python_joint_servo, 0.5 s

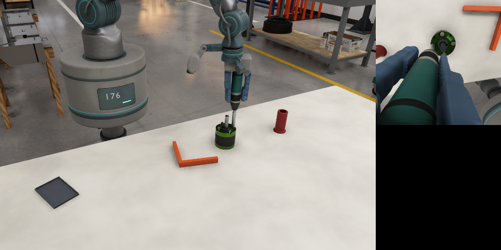R joints -34 39 106 0 34 -116, 481 307 182, 2 2 -100, -50 -86 -3, 35. Torso joints 255. Base. Camera 1274 -270 635, -77 40 -50, 46 89 1
arm.servo_j([-0.597, 0.676, 1.841, 0.004, 0.593, -2.021])
arm.gripper.move(0.035)
torso.move(0.255)
base.move(0.000, 0.000, 0.000)

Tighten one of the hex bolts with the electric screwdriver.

arm.servo_j([-0.589, 0.681, 1.858, 0.012, 0.572, -2.036])
arm.gripper.move(0.025)
